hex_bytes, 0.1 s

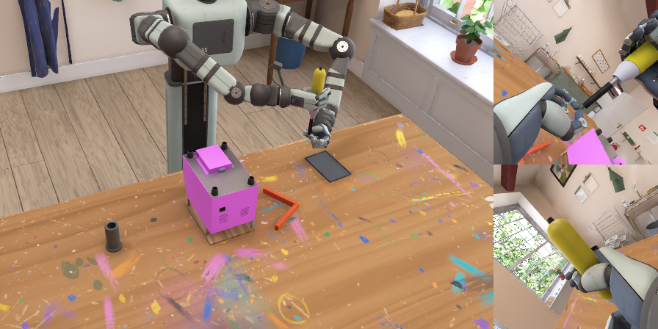R 294 829 1381, 84 -3 54, 54 0 -84, 0, tips 11 48 96, 17 37 102, 4 32 100, -10 37 101. L 252 982 1354, -79 -22 -57, -58 0 81, 0, tips 15 -31 90, 16 -47 91, 5 -38 53, -8 -36 47. Base. Camera 1218, 4 63 78, 100 -7 0

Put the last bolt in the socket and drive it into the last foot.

800800800800800800FEB800800800800800800800800800800800800800800800800800800EC18008008008008008008007F380D80080D81A800800800
